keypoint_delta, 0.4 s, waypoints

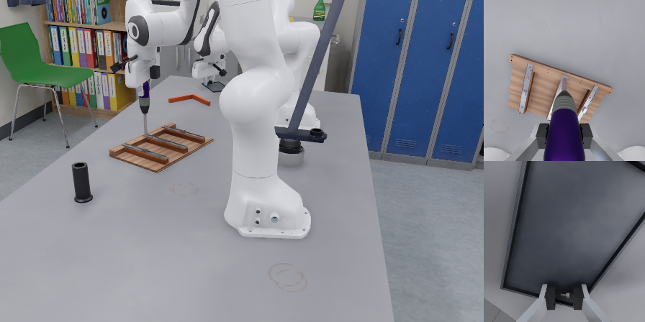R -134 617 2146, 0 100 0, -65 0 -76, 18. L -300 442 1409, 1 100 1, 19 -1 98, 35. Camera 632, 2 44 90, 100 -5 0

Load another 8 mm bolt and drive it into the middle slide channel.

L501506500494500463508500531
